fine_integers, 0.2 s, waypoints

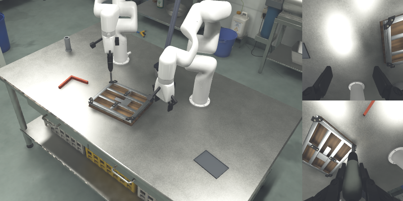R 320 -159 991, 1 0 -100, -67 -74 0, 31. L 401 301 950, 1 0 -100, -18 -98 0, 89. Camera 1370 960 1989, -60 -46 -66, -63 78 3
31966,-15872,99120,-29308,11263,-109,3081,40144,30084,94986,-31285,2765,-84,8900

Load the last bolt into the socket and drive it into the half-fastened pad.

31873,-15921,99420,-29254,11242,-112,0,40141,30081,94994,-31284,2765,-87,8900
